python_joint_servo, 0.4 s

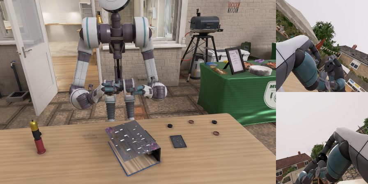R joints 9 19 -12 114 126 -39 -39, 524 -4 365, 0 100 0, 71 0 70, 14, tips 24 34 134, 26 81 135, 9 55 79. L joints 5 13 -3 118 101 -44 -2, 527 30 351, 0 -100 0, -91 0 -42, 28, tips 24 -24 133, 25 -92 135, 9 -55 93. Torso joints 559. Base. Camera 1485 -25 782, -90 12 -42, 13 99 -1
right.servo_j([0.164, 0.327, -0.217, 1.990, 2.201, -0.686, -0.674])
right.gripper.move(0.014)
right.move_thumb(0.024, 0.034, 0.134)
right.move_index(0.026, 0.081, 0.135)
right.move_middle(0.009, 0.055, 0.079)
left.servo_j([0.093, 0.220, -0.060, 2.064, 1.771, -0.773, -0.042])
left.gripper.move(0.028)
left.move_thumb(0.024, -0.024, 0.133)
left.move_index(0.025, -0.092, 0.135)
left.move_middle(0.009, -0.055, 0.093)
torso.move(0.559)
base.move(0.000, 0.000, 0.000)

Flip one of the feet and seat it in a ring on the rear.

right.servo_j([0.162, 0.327, -0.218, 1.989, 2.202, -0.687, -0.675])
right.gripper.move(0.000)
right.move_thumb(0.024, 0.040, 0.131)
right.move_index(0.027, 0.075, 0.133)
right.move_middle(0.009, 0.056, 0.079)
left.servo_j([0.117, 0.232, -0.113, 2.043, 1.841, -0.753, -0.063])
left.gripper.move(0.029)
left.move_index(0.024, -0.092, 0.135)
